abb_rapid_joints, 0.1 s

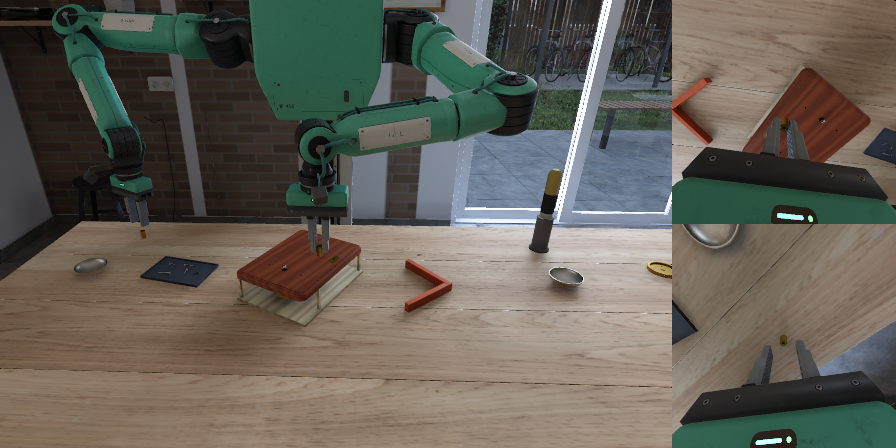R joints 43 98 -93 128 -122 49 -108, 261 -482 55, 1 0 -100, -50 -86 0, 35. L joints 75 22 -92 97 75 -84 73, 541 27 135, -1 1 -100, -6 -100 -1, 11. Torso joints 690. Base. Camera 1284 92 537, -90 -4 -43, -4 100 -1
T_ROB_R: MoveAbsJ [42.9,98.1,-92.9,128.4,-121.6,48.7,-107.6], vmax, fine, tool0;
T_ROB_R: g_MoveTo 34.9;
T_ROB_L: MoveAbsJ [74.7,21.8,-92.2,97.3,75.1,-84.1,73.3], vmax, fine, tool0;
T_ROB_L: g_MoveTo 11.4;
Set_torso [690.3];
Set_base [0.0,0.0,0.0];

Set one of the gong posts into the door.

T_ROB_R: MoveAbsJ [42.9,98.1,-92.9,128.5,-121.7,48.8,-107.4], vmax, fine, tool0;
T_ROB_L: MoveAbsJ [73.6,17.5,-91.8,92.5,74.0,-83.6,75.3], vmax, fine, tool0;
T_ROB_L: g_MoveTo 0.0;
Set_base [0.0,0.2,0.0];
